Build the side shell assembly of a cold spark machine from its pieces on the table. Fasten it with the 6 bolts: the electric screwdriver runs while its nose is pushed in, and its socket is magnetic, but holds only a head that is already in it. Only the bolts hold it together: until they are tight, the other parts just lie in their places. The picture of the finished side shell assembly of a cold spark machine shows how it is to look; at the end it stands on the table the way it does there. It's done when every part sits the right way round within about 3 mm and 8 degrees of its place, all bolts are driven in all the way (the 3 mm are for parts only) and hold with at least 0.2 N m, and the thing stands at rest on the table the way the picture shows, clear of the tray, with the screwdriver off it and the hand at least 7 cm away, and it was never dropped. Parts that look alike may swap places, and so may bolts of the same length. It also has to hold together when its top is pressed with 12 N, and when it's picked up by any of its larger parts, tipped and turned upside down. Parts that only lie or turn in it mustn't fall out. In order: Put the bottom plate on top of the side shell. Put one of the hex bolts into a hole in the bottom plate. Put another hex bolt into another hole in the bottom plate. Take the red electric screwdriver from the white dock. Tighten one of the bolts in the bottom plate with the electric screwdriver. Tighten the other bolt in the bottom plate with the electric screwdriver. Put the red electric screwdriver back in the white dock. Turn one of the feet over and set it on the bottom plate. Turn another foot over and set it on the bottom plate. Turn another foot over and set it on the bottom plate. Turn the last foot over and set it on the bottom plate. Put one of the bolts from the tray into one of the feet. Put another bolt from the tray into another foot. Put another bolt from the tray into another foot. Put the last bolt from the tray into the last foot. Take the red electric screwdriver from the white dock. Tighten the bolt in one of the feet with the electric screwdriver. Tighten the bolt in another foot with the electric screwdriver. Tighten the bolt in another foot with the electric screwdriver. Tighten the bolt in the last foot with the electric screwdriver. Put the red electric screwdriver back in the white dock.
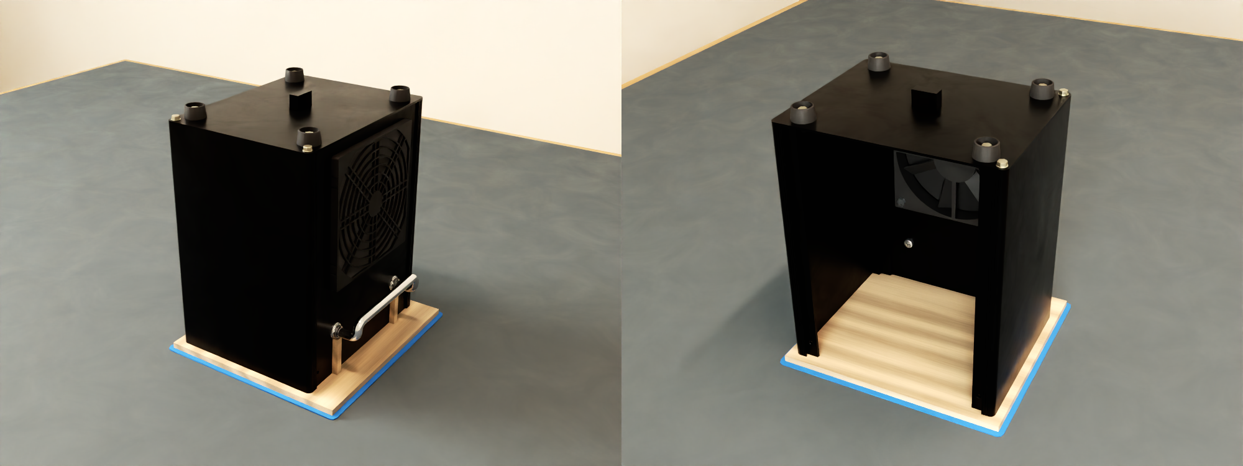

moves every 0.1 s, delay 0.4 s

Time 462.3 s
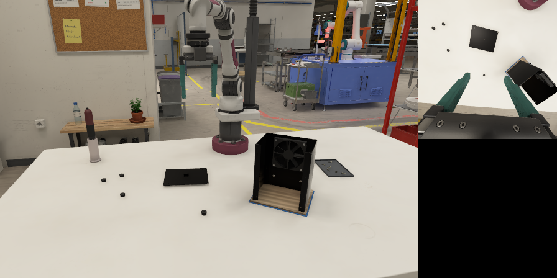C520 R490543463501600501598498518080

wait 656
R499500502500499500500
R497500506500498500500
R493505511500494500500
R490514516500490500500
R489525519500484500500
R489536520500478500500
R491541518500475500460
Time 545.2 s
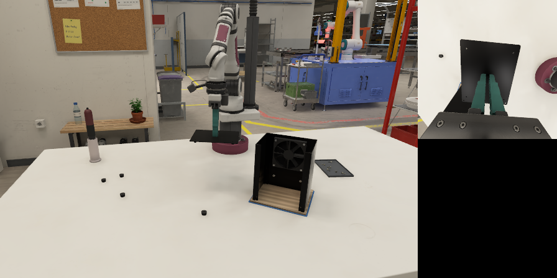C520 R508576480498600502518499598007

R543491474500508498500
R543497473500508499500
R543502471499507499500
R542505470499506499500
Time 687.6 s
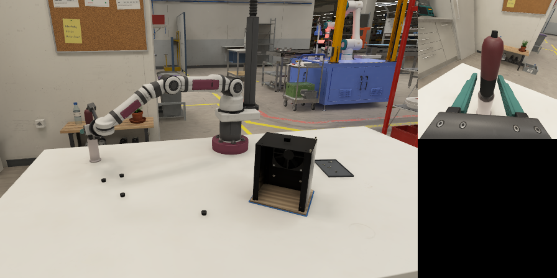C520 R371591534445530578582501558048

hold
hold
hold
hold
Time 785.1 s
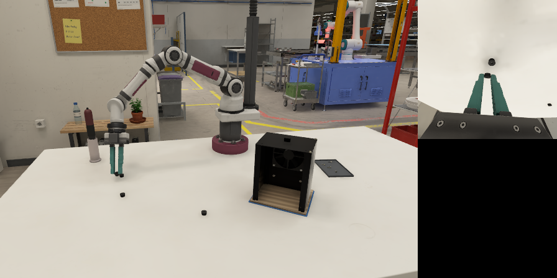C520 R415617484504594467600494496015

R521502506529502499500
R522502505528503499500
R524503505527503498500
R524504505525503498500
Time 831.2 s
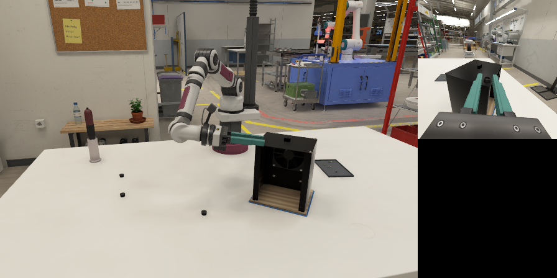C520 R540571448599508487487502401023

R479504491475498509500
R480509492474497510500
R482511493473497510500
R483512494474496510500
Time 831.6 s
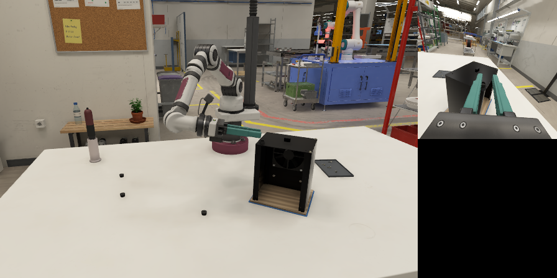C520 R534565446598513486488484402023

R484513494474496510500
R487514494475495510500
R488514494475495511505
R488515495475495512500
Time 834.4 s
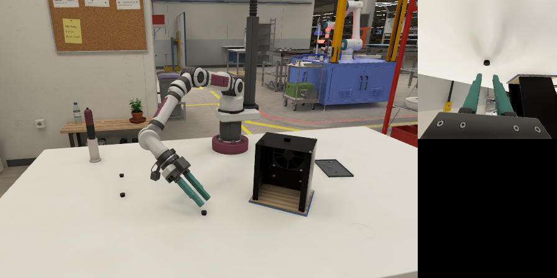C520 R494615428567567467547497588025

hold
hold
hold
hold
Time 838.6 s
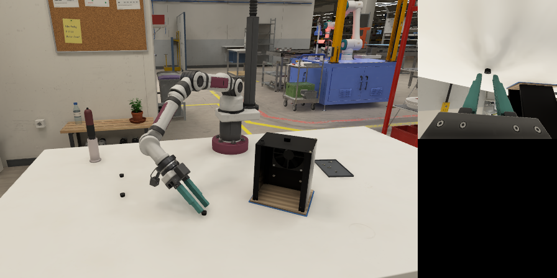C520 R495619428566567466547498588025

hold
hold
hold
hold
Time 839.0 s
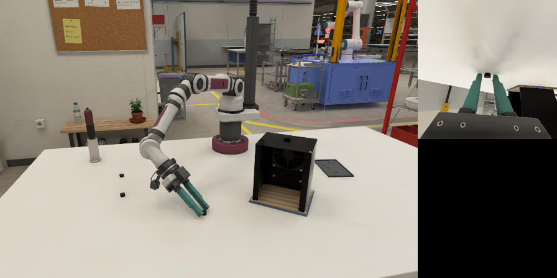C520 R495622428566567466547498588025

hold
hold
R500500500500500500475
hold
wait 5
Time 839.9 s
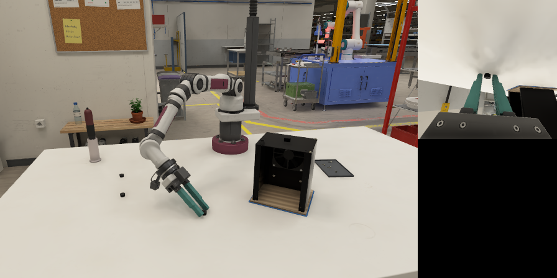C520 R495622428566567466547498588015

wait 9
R500496500
R500490500
R498489502502499505500
R495492505505498511500
R492495506508498517500
R491497507510498522500
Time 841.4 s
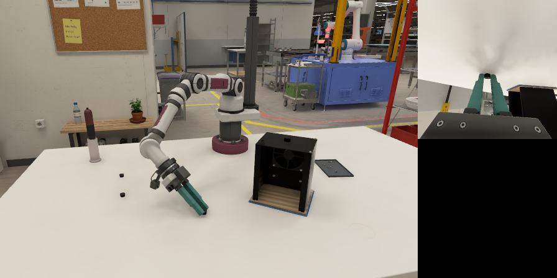C520 R495620428566567466548498588015

R491498507511497524500
R490499506512497525500
R491500505512497525500
R491501505512497526500
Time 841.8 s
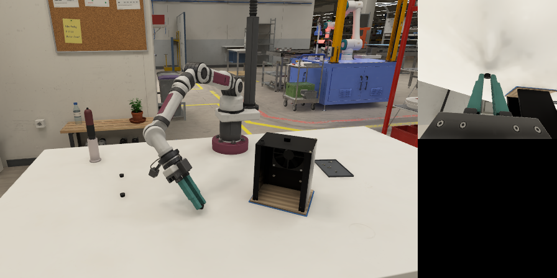C520 R491617431549584475545500589015

R491501506511497526500
R492501506511498526500
R491501506511498526500
R491502505511497526500
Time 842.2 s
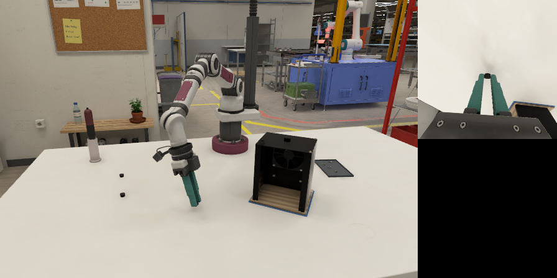C520 R487617433515599493541501591015

R491502505511497525500
R490502506511498524500
R491503506509498521500
R492504505507498517500
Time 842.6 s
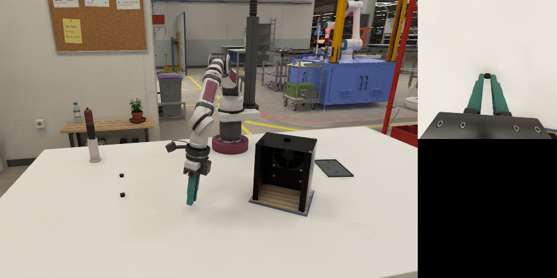C520 R483617436478597508537501593015

R495506504505499511500
R498507501
R499505500
R500503500
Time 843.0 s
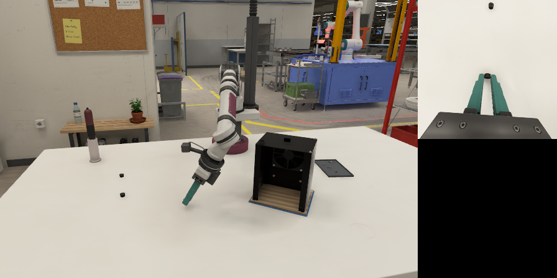C520 R479618438450584519534499594015

hold
hold
hold
hold
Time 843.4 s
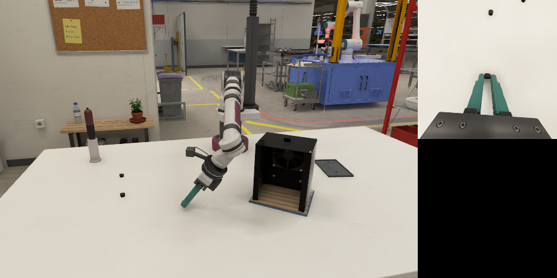C520 R479620438446582520534499594015

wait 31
R500500500500500501500
R500502501500501501500
R500504501501502501500
R499504500
hold
hold
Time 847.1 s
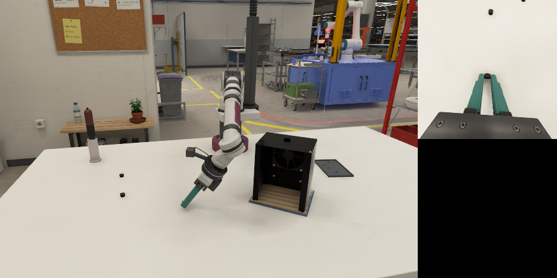C520 R479620438446581520534499594015

hold
hold
hold
hold
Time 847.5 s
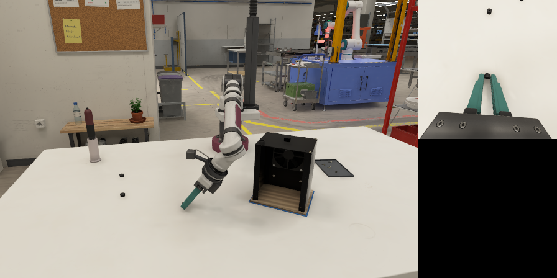C520 R478622439446581522536499593015

hold
R500501500500500500514
R500501500500500500510
hold
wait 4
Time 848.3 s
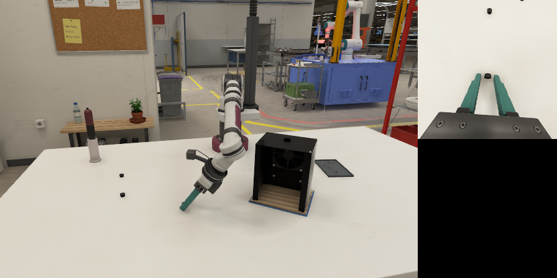C520 R478622439446581522536499593027

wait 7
R500499500
R500498500499500497500
R499497500497500494500
R499496501496500488500
R499495501494499483500
R498496501492499478500
R498498500491500474500
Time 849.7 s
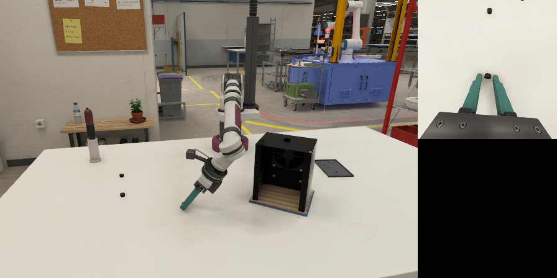C520 R478621439448583521536499593025

R499500500491500472500
R499501500490500473500
R498501499491500476500
R498501500493500480500
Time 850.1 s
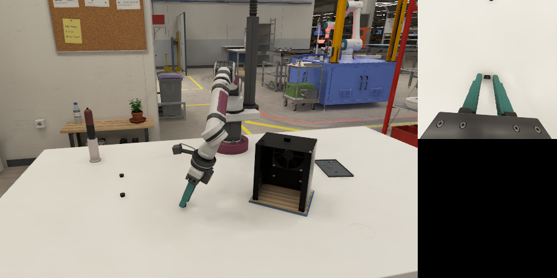C520 R478620439472595512534498594025

R499501500495499486500
R499501500496500492500
hold
R500500500500500499500
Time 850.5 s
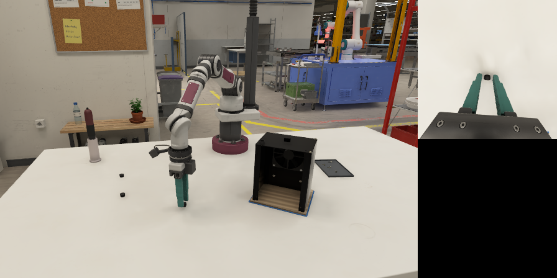C520 R477620439506600500534498594025

hold
hold
hold
hold
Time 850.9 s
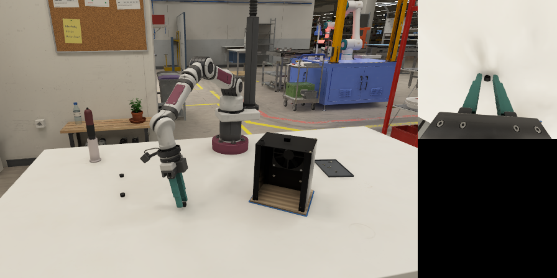C520 R477621439520598495533498594025

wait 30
R500501500
R500503501500499500500
R500505501
R499504500500499500500
R499502500
R500501500
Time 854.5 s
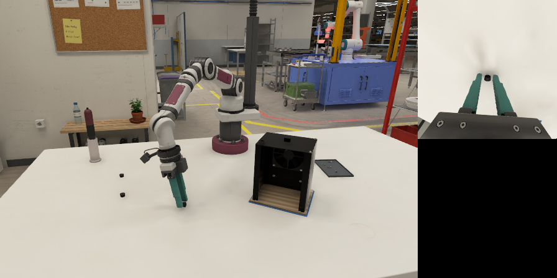C520 R477621439520598495533498594025

hold
hold
hold
hold
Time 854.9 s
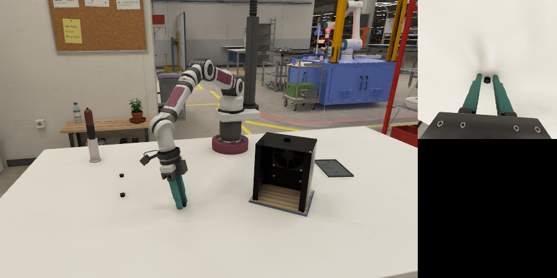C520 R477623439520598496531498595025

hold
R500500500500500500475
hold
hold
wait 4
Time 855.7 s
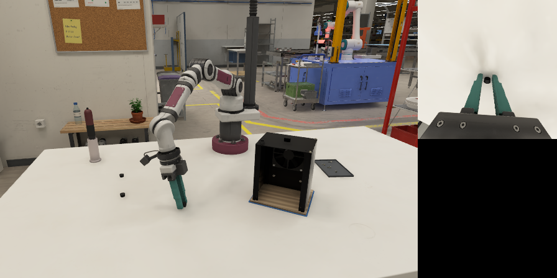C520 R477623439520598495531498595015

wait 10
R500496500
R501490501
R505482504501499503500
R511475508503497507500
R518468513505495512500
R524464517506493517500
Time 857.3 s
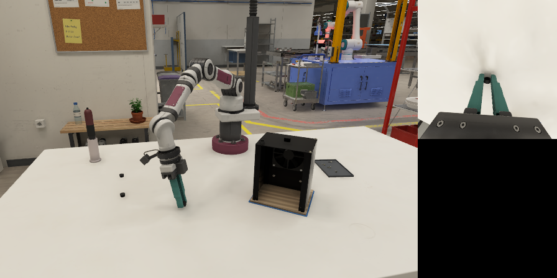C520 R477621439520598495531498595015

R528462520507491521500
R529462520507490524500
R529462518507490526500
R528462516506490527500
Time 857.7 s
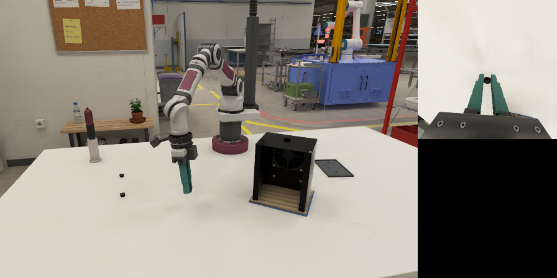C520 R484608444503600500525499597015

R527464517504490527500
R527466518503490527500
R530468518502491528500
R532471517501491528500
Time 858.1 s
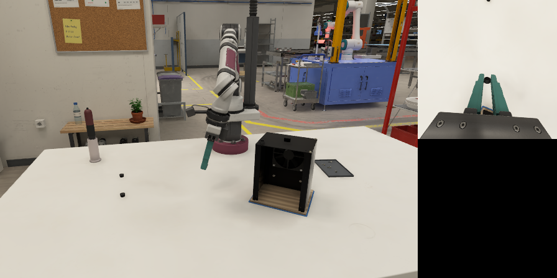C520 R497591452465593505511498599015

R534474515499491528500
R537477514498491528500
R541481514497491528500
R545484513496491527500
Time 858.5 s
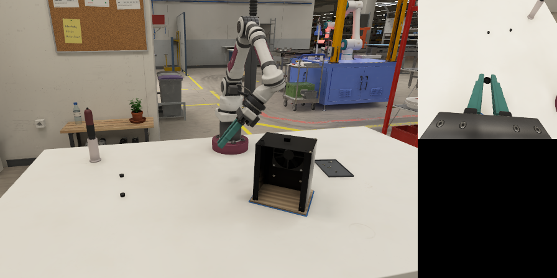C520 R509576459430571498496499600015

R549490511495491525500
R550497509494492523500
R543502508495494518500
R534506506496496513500
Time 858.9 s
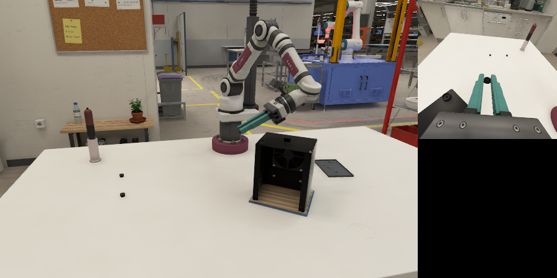C520 R527567465409538484482500598015

R520508503498497507500
R507509501
R501507500
hold
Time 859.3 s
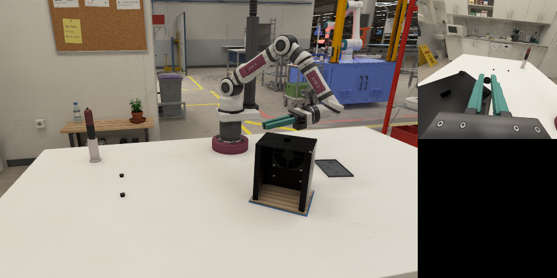C520 R546567469404511473473501596015

hold
hold
hold
hold
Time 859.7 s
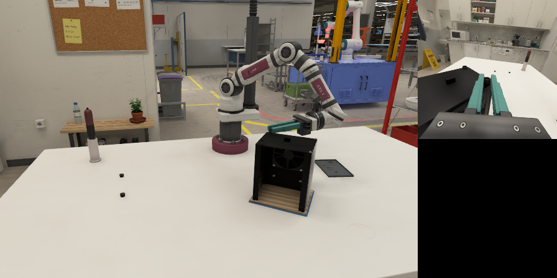C520 R548570469404509472472501596015

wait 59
R500500499
R500501499500500501500
R499502499
R499503500501500500500
R500503500
R501502500
hold
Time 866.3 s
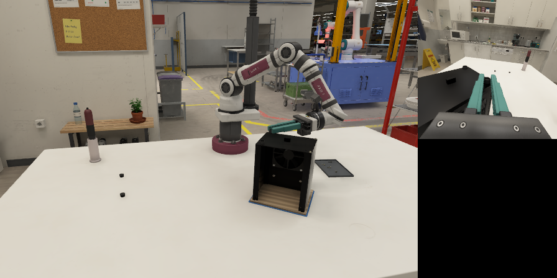C520 R548570469404508472472501596015

hold
hold
hold
hold
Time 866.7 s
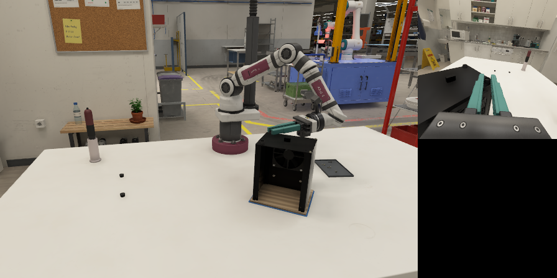C520 R548571468404508472472500596015

hold
hold
R500501500500500500514
R500501500500500500508
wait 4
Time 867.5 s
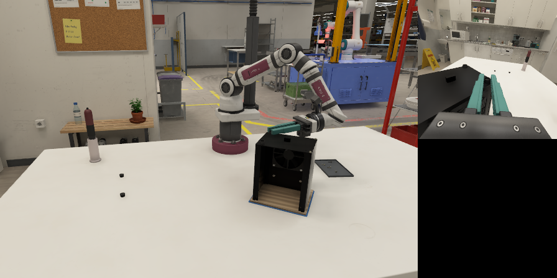C520 R548571468404508472472500596026

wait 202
R500493500
R500484500
R491480500497502498500
R476480500491504496500
R463483500485507493500
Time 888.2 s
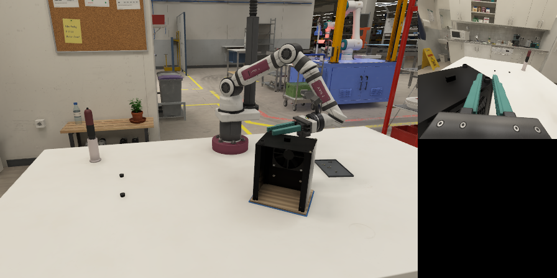C520 R548570468404508472472500596023

R455488500481509491500
R451493500478511490500
R450497499476512490500
R453500498475513490500
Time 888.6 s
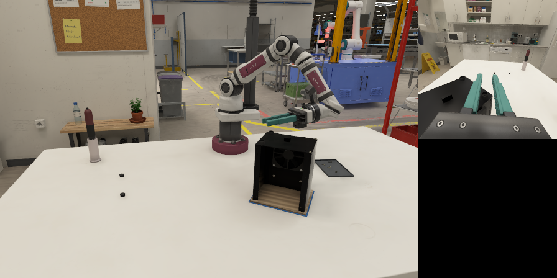C520 R538562468404512476478513597023

R457503497475513491500
R460506497476513491500
R462508497476513492505
R463509498475514493500
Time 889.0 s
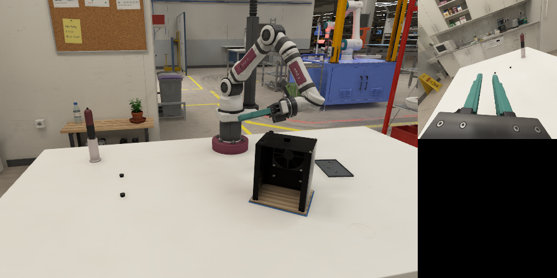C520 R520560468403519485495543590023

R465510498475514493500
R467512497476514494500
R469513496476515494497
R470515496475515495500
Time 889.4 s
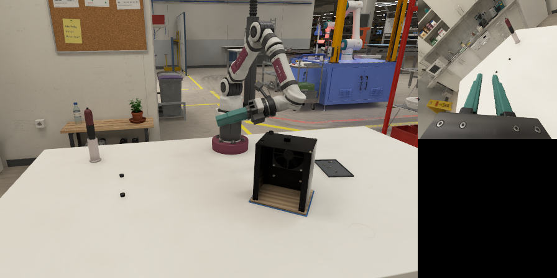C520 R500563467404529497521575563025

R470516495475515496500
R471516495476515496500
R473517495476516497500
R474518495476516497500
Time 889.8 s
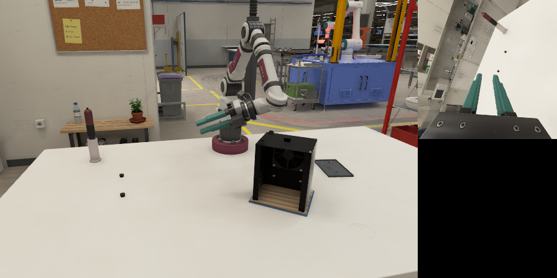C520 R486568466408538506538589526025

R474519495476516498500
R474519495476516498500
R474520495476517498500
R474520495476517499500
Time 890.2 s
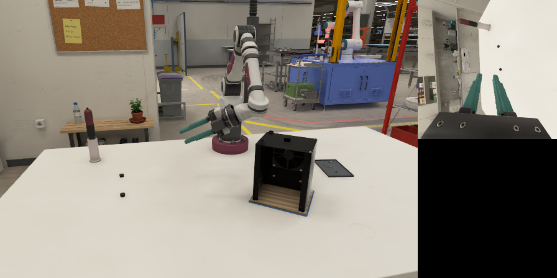C520 R474576465412546513544588484025

R474520495477517500500
R473520495477517500500
R471521495477518500500
R471521495477518501500
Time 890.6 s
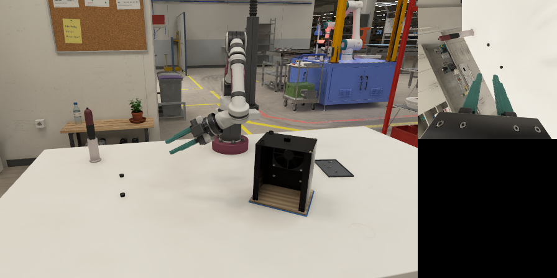C520 R463584463417553518536575444025

R471522495477518501500
R471523494477518501500
R469524494478518502500
R467525494478519502500
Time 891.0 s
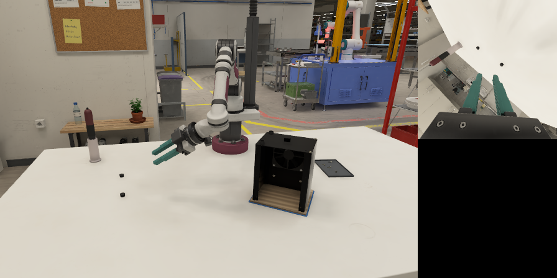C520 R451593461422559521516551415025

R467527494478519502500
R469527494481516503500
R474526494485512503500
R482523495490507502500
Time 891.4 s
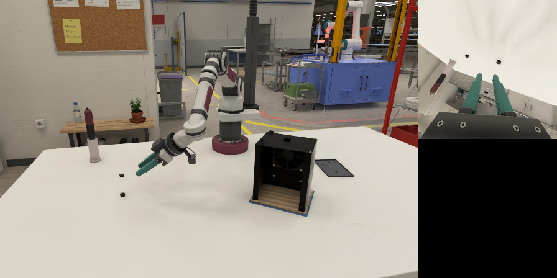C520 R438604459427564523488521403025

R492518498
R498511499499500500500
R500505499
hold
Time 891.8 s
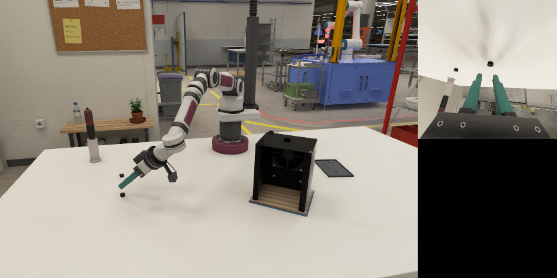C520 R427615457429567523469499405025

hold
hold
hold
hold
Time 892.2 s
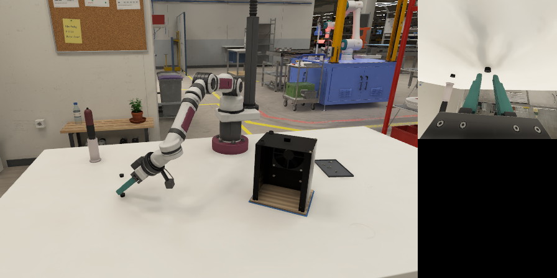C520 R426618457429567522469498405025

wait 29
R500501500
R500504501
R500507501
R500508500
R500507500
R500505500
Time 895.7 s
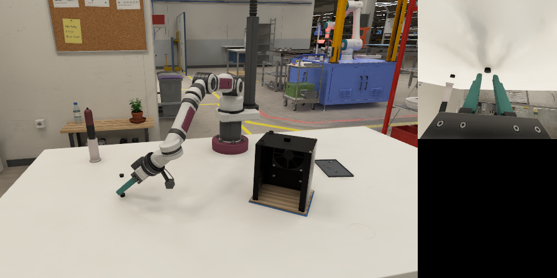C520 R426619457429567522469498405025

R500502499
hold
hold
hold
